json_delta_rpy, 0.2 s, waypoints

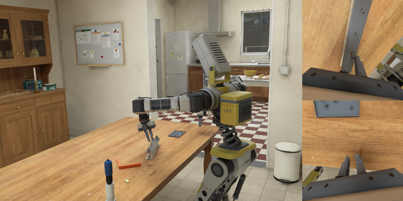R 453 -354 841, 3 5 -100, 55 -83 -3, 18. L 452 180 860, -22 -14 -97, -79 -55 26, 14. Base. Camera -894 1416 1481, 72 -67 -19, -69 -73 -4

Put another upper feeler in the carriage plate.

{"right": {"position": {"x": 7.7, "y": -26.2, "z": -15.0}, "rotation": {"roll": -2.4, "pitch": 1.1, "yaw": -14.5}}, "left": {"position": {"x": 0.0, "y": -0.1, "z": 0.2}, "grip": 0.00}}
